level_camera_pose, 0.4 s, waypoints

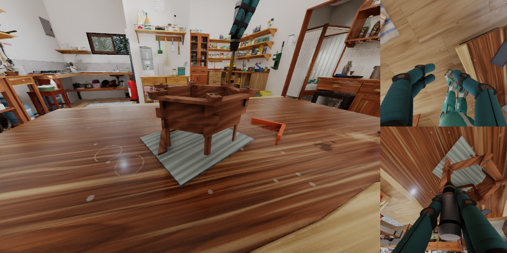R 143 -110 472, -33 94 12, -13 9 -99, 18, tips 0 -8 154, 12 30 158, -12 24 157. L -597 -57 -227, 0 100 0, 22 0 98, 33, tips 0 26 146, 12 -24 147, -12 -24 146. Base. Head -44 25. Camera 234, 0 42 91, 100 0 0
R536472368467594512487509401018t500500500i500500500m500500500 L351486193500600500522500598033t500500500i500500500m500500500 B500500500 E500500

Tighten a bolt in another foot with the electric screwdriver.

R536474368468594512487509401003t501567449i500439478m499447479
